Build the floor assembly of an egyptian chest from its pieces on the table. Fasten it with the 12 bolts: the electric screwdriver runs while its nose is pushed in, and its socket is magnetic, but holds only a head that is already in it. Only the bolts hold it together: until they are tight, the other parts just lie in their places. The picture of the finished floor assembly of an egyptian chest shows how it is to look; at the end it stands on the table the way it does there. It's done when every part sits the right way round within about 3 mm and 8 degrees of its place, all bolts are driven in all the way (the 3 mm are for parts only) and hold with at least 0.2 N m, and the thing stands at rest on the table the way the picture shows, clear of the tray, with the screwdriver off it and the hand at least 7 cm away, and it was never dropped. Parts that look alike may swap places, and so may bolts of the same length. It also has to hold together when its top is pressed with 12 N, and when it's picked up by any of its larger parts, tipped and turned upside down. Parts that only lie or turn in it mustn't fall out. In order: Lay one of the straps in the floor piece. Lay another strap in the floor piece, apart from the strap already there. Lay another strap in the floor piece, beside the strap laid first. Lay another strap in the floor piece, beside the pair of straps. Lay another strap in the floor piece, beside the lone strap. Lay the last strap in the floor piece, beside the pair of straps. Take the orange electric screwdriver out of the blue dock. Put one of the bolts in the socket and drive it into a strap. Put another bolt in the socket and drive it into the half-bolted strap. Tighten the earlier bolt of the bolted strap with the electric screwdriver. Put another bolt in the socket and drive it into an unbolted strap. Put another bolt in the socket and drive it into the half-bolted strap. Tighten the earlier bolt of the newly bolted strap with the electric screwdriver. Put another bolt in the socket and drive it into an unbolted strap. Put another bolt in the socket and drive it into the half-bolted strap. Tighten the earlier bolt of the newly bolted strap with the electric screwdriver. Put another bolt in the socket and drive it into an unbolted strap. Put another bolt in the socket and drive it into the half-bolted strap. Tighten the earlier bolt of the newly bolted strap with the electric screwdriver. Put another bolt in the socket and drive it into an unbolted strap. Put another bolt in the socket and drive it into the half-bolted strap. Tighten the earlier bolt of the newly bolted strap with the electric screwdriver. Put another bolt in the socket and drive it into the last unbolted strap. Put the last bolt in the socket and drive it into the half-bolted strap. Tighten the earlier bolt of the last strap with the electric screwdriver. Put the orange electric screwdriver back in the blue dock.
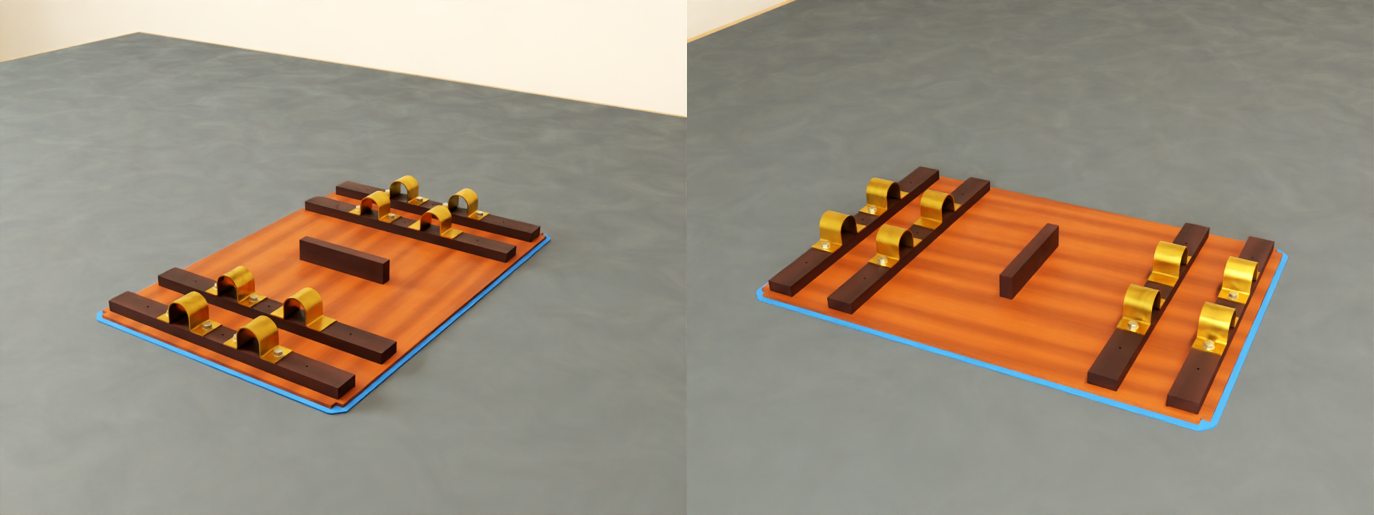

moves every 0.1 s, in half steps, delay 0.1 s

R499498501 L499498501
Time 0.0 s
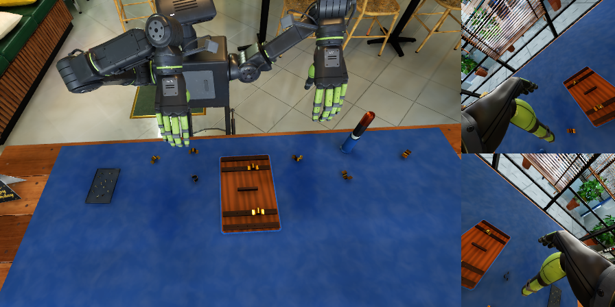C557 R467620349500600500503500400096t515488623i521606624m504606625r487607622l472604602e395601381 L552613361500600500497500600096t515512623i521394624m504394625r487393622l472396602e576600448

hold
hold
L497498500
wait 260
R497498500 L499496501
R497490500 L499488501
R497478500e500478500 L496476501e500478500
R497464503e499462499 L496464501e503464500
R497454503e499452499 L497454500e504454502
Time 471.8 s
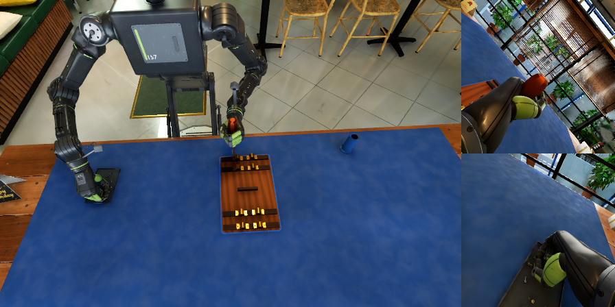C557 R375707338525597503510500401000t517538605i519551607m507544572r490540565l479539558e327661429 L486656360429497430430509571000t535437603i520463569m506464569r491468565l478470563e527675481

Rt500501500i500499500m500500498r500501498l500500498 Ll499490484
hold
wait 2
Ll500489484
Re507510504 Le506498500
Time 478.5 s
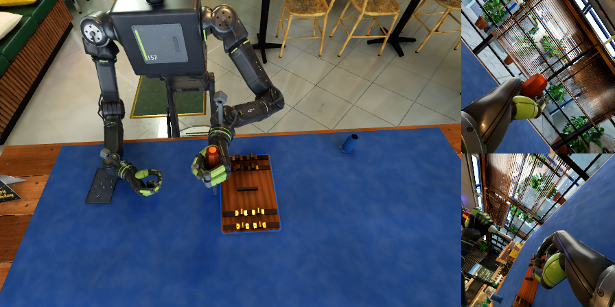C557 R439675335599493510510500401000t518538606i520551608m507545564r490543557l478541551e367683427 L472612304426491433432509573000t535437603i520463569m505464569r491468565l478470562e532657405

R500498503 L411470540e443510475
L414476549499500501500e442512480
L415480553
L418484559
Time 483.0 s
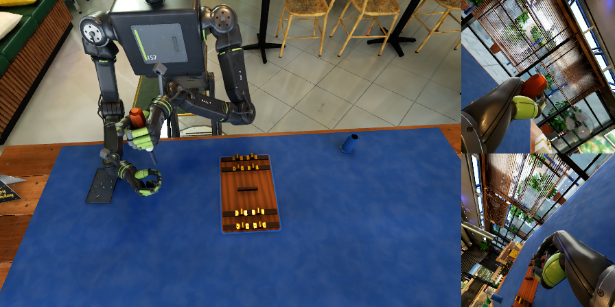C557 R438675335599493510510500401000t518538606i520551608m507545564r490543557l478541551e367683427 L429609331416487447446510583000t535437603i520463569m505464569r491468565l478470562e507666401

L493544515499538499500
L493544515497536497500
L495540513497532497500
L496538510499524499500e537488509
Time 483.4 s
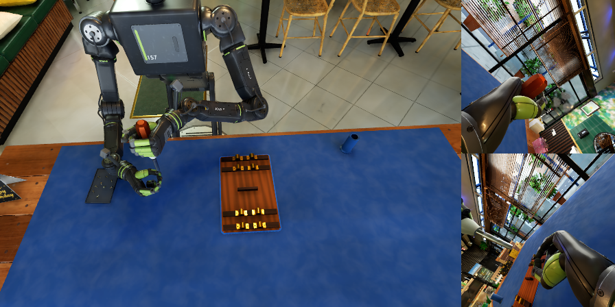C557 R438675335599493510510500401000t518538606i520551608m507545564r490543557l478541551e367683427 L426619334405486471470512594000t535437603i520463569m505464569r491468564l478470562e519666406

L496534504500514500500
L496530501500508497500
L497520503
L499512501
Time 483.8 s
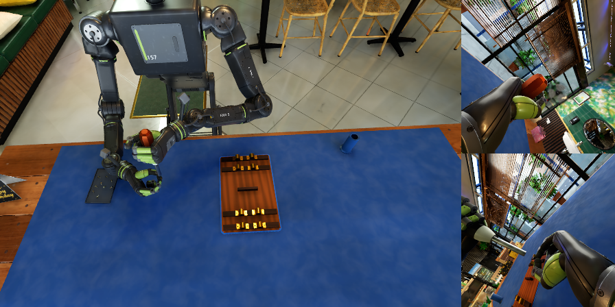C557 R438675335599493510510500401000t518538606i520551608m507545564r490543557l478541551e368683427 L426627335403486481479513597000t535437603i520463569m505464569r491468564l478470562e523666409

L500504503
L500502503
hold
Lr499489488
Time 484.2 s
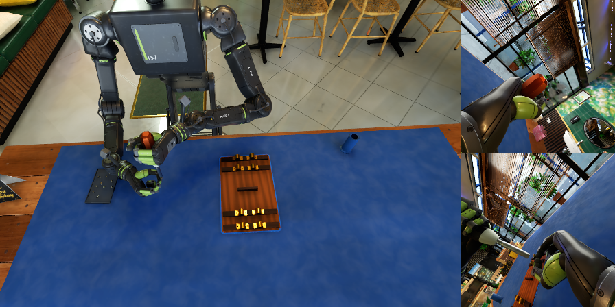C557 R438675335599493510510500401000t518538606i520551608m507545564r490543557l478541551e368683427 L426628335403486481479513597000t535437603i520463569m505464569r491468564l478470562e523667410

Lm500490490
hold
hold
hold
hold
hold
Ll500489484
hold
hold
hold
Lm500490489
Lr499489487
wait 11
Lr499488488l499490484
hold
hold
hold
hold
L498498504
hold
R500496503 L498500504
L500502503499500501500
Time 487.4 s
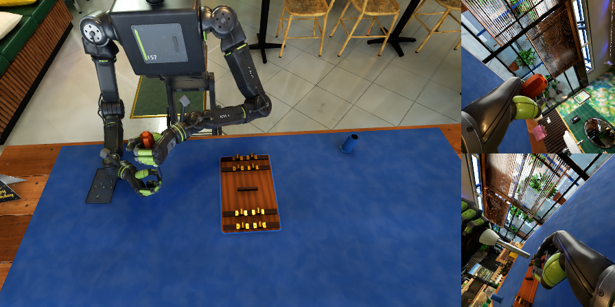C557 R438675335599493510510500401000t518538606i520551608m507545564r490543557l478541551e368683427 L425628336403486481479513597000t535437603i520463569m506464569r491468564l478470562e523667410

L500502503
L499502501
L499500501
hold
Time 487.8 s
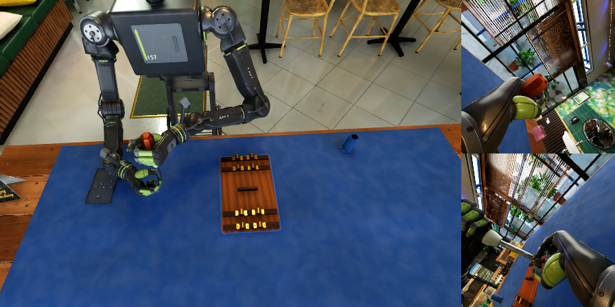C557 R438675335599493510510500401000t518538606i520551608m507545564r490543557l478541551e367683427 L425629336403485481479513597000t535437603i520463569m506464569r491468564l478470562e522669411

L500498503
hold
Ll500489484
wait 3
Li502490488
hold
hold
Lm499490489
hold
Li501490489
hold
Lr498489488
L500498503m500490489
hold
L501500501
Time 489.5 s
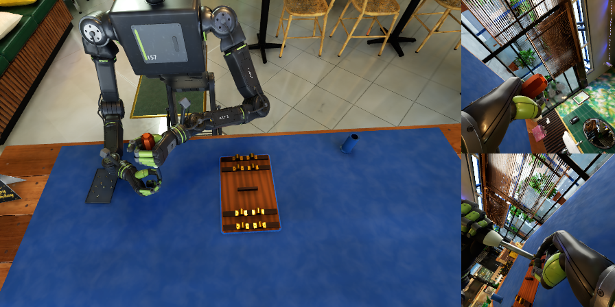C557 R438675335599493510510500401000t518538606i520551608m507545564r490543557l478541551e367683427 L425630336403485481479513597000t535437603i520463569m505464569r491468564l479470562e522669411

hold
L501500501500502497500l499490484
L500498503499504499500
L500498503499504499500
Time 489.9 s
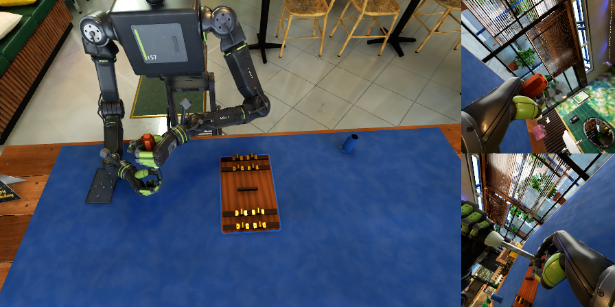C557 R438675335599493510510500401000t518538606i520551608m507545564r490543557l478541551e367683427 L425630336403485482480513597000t535437603i520463569m505464569r491468564l478470562e522669411

L500498503499506499500
L501498504500506497500
L500498506500506497500
L498498507
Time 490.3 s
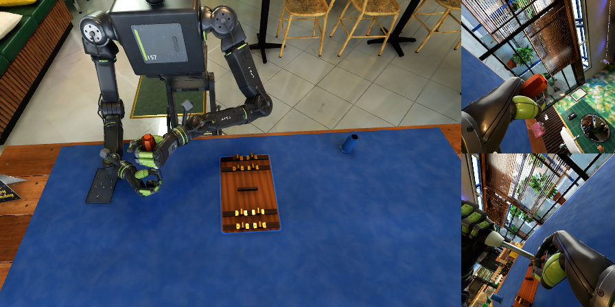C557 R439675335599493510510500401000t518538606i520551608m507545564r490543557l478541551e367683427 L425630336402486486484513598000t535437603i520463569m505464569r491468564l478470562e524667410

hold
L500498503499498499500r499488488
L499496501500494500500
L499496499501492499500
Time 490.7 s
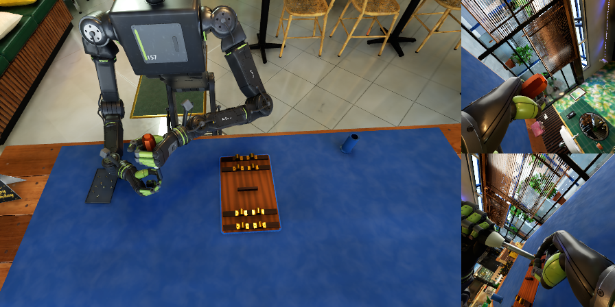C557 R439675335599493510510500401000t518538606i520551608m507545564r490543557l478541551e367683427 L425631336402485485483514598000t535437603i520463569m505464569r491468564l478470562e523668411

L497496497501494499500
L500496497500494500500m500490489l500489484
L501498499500492500500
L501496499500492500500
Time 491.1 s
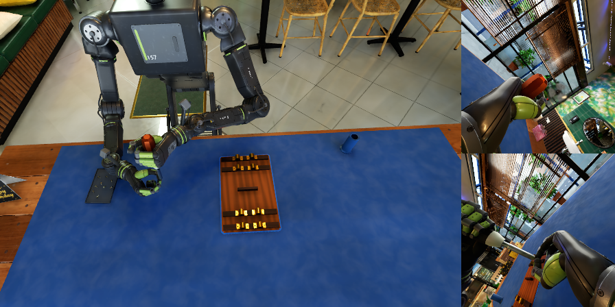C557 R438675335599493510510500401000t518538606i520551608m507545564r490543557l478541551e367683427 L425631335403485480478513597000t535437603i520463569m505464569r491468564l478470562e521670412

L501496499499494499500
L501498501499494499500
Le499502501
hold
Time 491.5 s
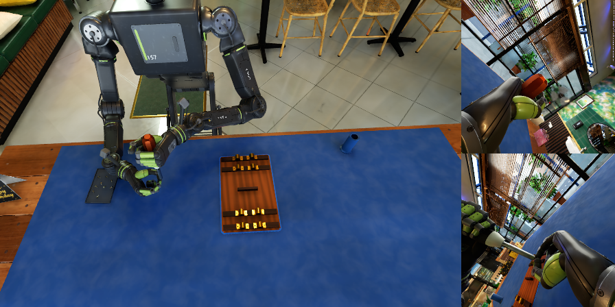C557 R439675335599493510510500401000t518538606i520551608m507545564r490543557l478541551e367683427 L426631335404485476474513596000t535437603i520463569m505464569r491468564l479470562e519672413

L498496504499504499500
L498498504499506499500
L498498504499508499500
L498498504499508499500
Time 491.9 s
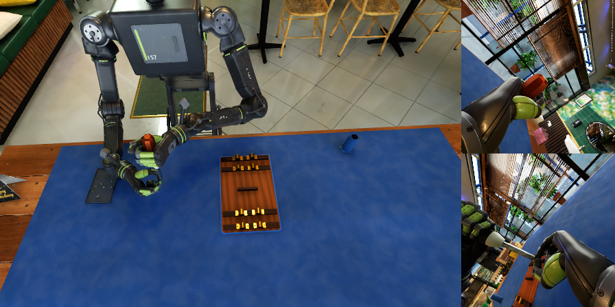C557 R438675335599493510510500401000t518538606i520551608m507545564r490543557l478541551e367683427 L425631335404485478476513596000t535437603i520463569m505464569r491468564l479470562e520671413

L498496507499510499500
L500498508497512497500
L500498508497516497500
R501498501 L500498506i501490489
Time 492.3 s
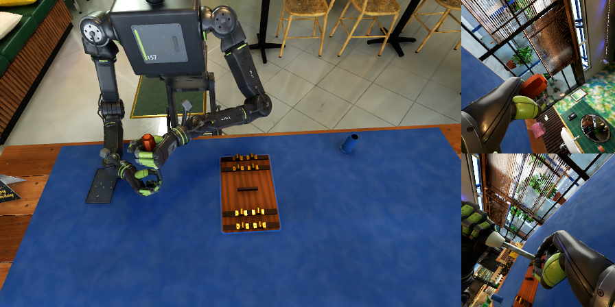C557 R438675335599493510510500401000t518538606i520551608m507545564r490543557l478541551e367683427 L425631336402485487484514598000t535437603i520463569m505464569r491468564l479470562e523668411

L501496501500500500500
L500498497500488500500
L500498494500480500500
L502496493503478500500
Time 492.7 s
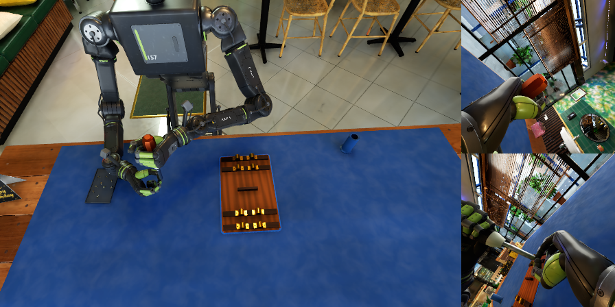C557 R439675335599493510510500401000t518538606i520551608m507545564r490543557l478541551e368683427 L425631336402485484481514597000t535437603i520463569m505464569r491468564l479470562e524668411

L502496493503482500500l499490484
L500496500499494499500
L498498504499506499500
L498496507499512499500
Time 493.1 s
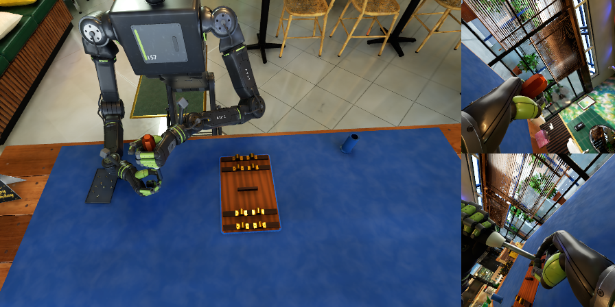C557 R439675335599493510510500401000t518538606i520551608m507545564r490543557l478541551e368683427 L425631334404485475473513596000t535437603i520463569m505464569r491468564l478470562e518672414

L500494508499512499500
L500490506
L500488506
L500484506
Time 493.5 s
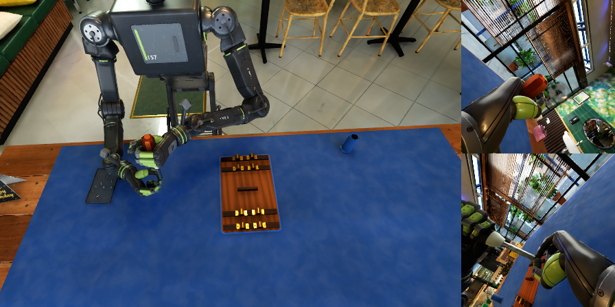C557 R439675335599493510510500401000t518538606i520551608m507545564r490543557l478541551e368683427 L426630335403485481479513597000t535437603i520463569m505464569r491468564l478470562e521669412

L500482503
Rt500505498 L501486501
L500488503
L500492503l500489484
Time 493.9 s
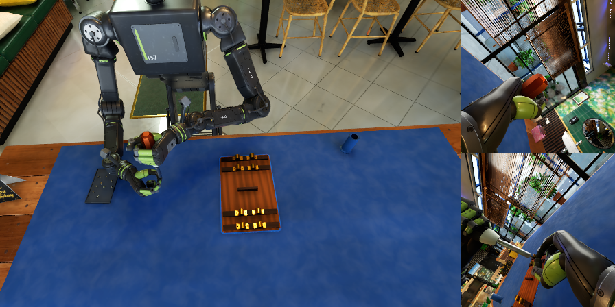C557 R439675335599493510510500401000t518539606i520549607m507545564r490543557l478541551e368683427 L426628336403485481479513597000t535437603i520463569m505464569r491468564l478470562e522668411

R500498503i500497498
Rt500504498
hold
hold
hold
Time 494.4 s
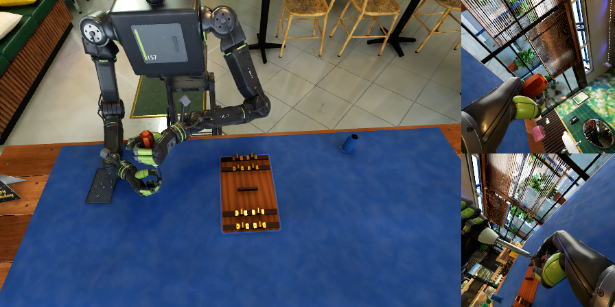C557 R439675335599493510510500401000t518540606i519550607m507545564r490543557l478541551e368683427 L426627336403485481479513597000t535437603i520463569m505464569r491468564l479470562e522668410

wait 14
Ll499490485
hold
hold
hold
hold
hold
hold
hold
hold
hold
Ll500489484
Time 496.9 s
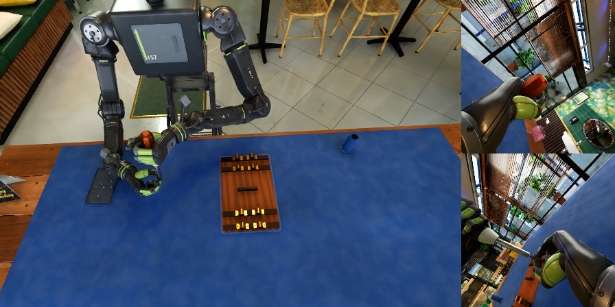C557 R439675335599493510510500401000t518540606i519550607m507545564r490543557l478541551e368683427 L426627336403485481479513597000t535437603i520463569m505464569r491468564l478470562e522668410

hold
hold
hold
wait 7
Li502490490
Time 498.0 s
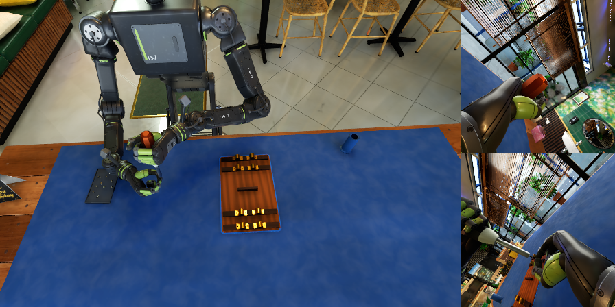C557 R439675335599493510510500401000t518540606i519550607m507545564r490543557l478541551e368683427 L426627336403485481479513597000t535437603i520463569m505464569r491468564l478470562e522668410

Ll499490484
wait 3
Li501490489
hold
hold
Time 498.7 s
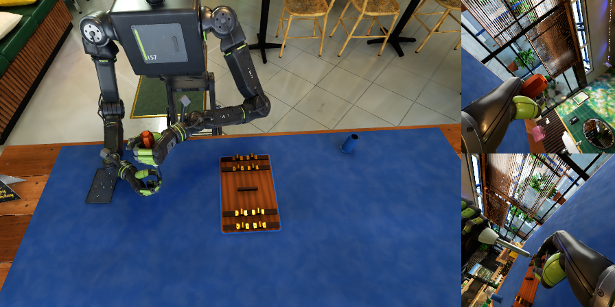C557 R439675335599493510510500401000t518540606i519550607m507545564r490543557l478541551e368683427 L426627336403485481479513597000t535437603i520463569m505464569r491468564l478470562e522668410

hold
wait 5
Li501490489
hold
hold
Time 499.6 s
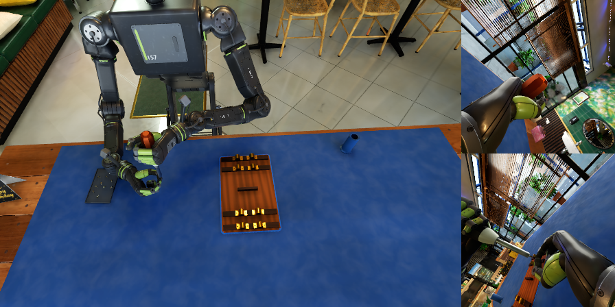C557 R439675335599493510510500401000t518540606i519550607m507545564r490543557l478541551e368683427 L426627336403485481479513597000t535437603i520463569m505464569r491468564l478470562e522668410

hold
Ll500489484
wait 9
R499498501i500498498l500500501 L503496503
R493498501t500501499i500502499m500499503r500498502l500500502 L507492502e513488493
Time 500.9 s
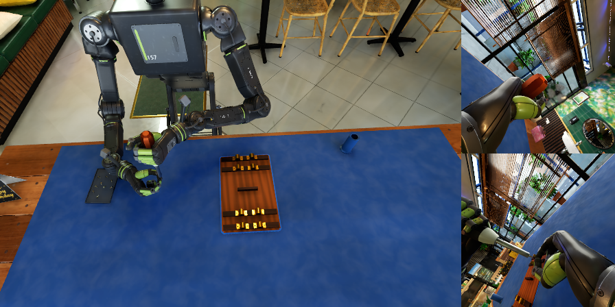C557 R439675335599493510510500401000t518540606i519550607m507545564r490543557l478541551e368683427 L426627336403485481479513597000t535437603i520463569m505464569r491468564l478470562e522668410

R487498501t500497500i499507501m499499504r500498507l500499503 L523488498500496497500
R483498500500500503500t500495501i499509501m499499508r500499505l501499505 L544486494502492496500
R480498500500500508500r500500503l501499503 L565492490502488496500
R479496501498500516500m500500505r500500502 L584502489502486496500e552490531
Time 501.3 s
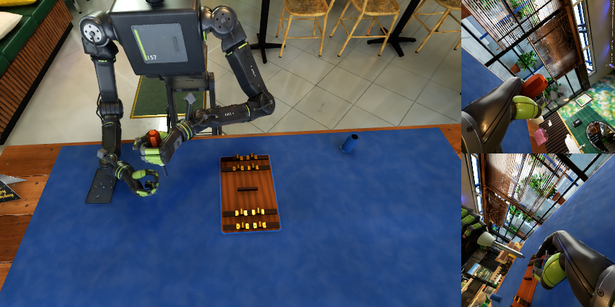C557 R436675335599495510510500401000t518537606i519557608m506543570r490541562l478540556e366683427 L433626334404486477475513596000t535437603i520463569m505464569r491468564l478470562e526666411

R480494502498500521500r500500502l500500502 L593510497503484497500e555492544
R482490504496500528500m500500502r500500502 L595514504502482496500
R483490502495500532500r500500502 L594518512502480496500e548498562
R484492504496498534500l500500501 L590522519503480497500
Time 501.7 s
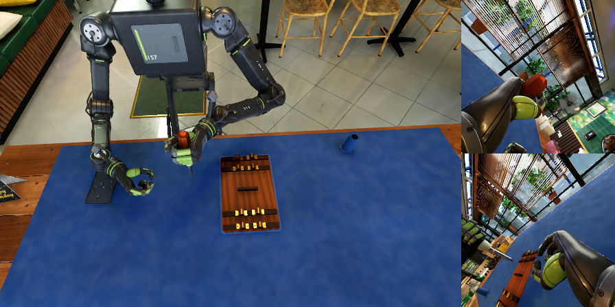C557 R431675335599513510510500401001t518535607i518559608m506543574r490541565l478540558e357680425 L453629333407489465464512592000t535437603i520463569m505464569r491468564l478470562e537665420

R484490504496500534500 L588526529504480496500l499490484
R486492502496500531500 L581530539503482494500
R489492503497500525500l501499501 L577534549502482496500e520508597
R491494503498500518500 L572536556503480497500
